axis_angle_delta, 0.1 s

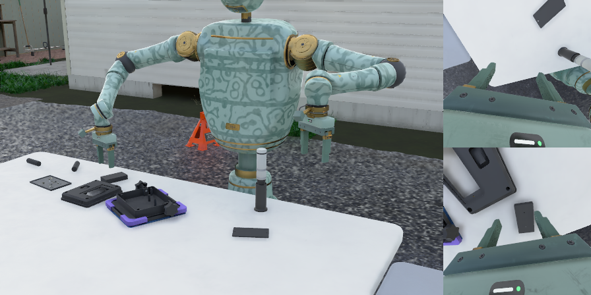R 330 -473 88, 1 1 -100, -31 -95 -2, 70. L 353 397 264, 0 -1 -100, -50 -87 1, 87. Base. Camera 1790 910 742, -83 -48 -29, -50 86 -1

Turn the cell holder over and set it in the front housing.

right position: -3.5 -0.1 -1.0; rotation: -0.09 0.12 -0.99 3.5
left position: 0.0 0.0 0.0
base: 0.0 0.0 0.0
